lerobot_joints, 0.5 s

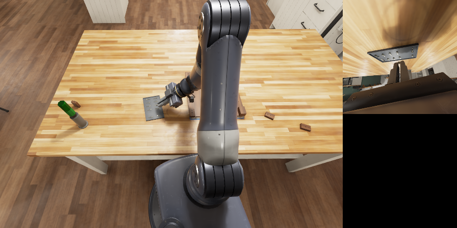R joints 10 50 102 65 53 24, 468 94 815, 10 72 -69, -99 1 -14, 6. Torso joints 471. Base. Camera 7 139 1480, 50 -11 -86, -22 -98 0
{"j1.pos": 9.6, "j2.pos": 50.4, "j3.pos": 102.1, "j4.pos": 65.0, "j5.pos": 52.9, "j6.pos": 23.9, "grip.pos": 5, "t1.pos": 470.6, "forward.pos": 0.0, "left.pos": 0.0, "turn_left.pos": 0.0}

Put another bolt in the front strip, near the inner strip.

{"j1.pos": 18.0, "j2.pos": 46.5, "j3.pos": 95.3, "j4.pos": 46.7, "j5.pos": 48.4, "j6.pos": 14.8, "grip.pos": 0, "t1.pos": 470.6, "forward.pos": 0.0, "left.pos": 0.0, "turn_left.pos": 0.0}
